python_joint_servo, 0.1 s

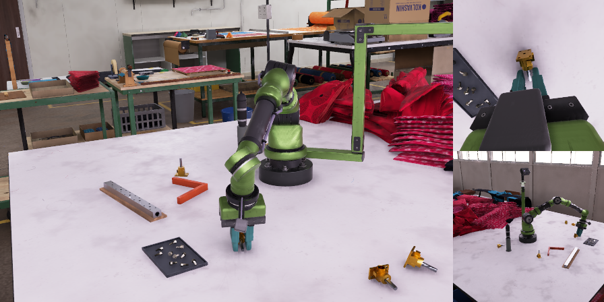R joints -14 58 -15 64 -21 90 127, 494 32 17, -26 -14 -95, -48 88 0, 19. Camera 1451 399 540, -89 -36 -29, -37 93 -4
arm.servo_j([-0.246, 1.011, -0.255, 1.119, -0.360, 1.566, 2.221])
arm.gripper.move(0.019)

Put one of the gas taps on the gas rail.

arm.gripper.move(0.000)
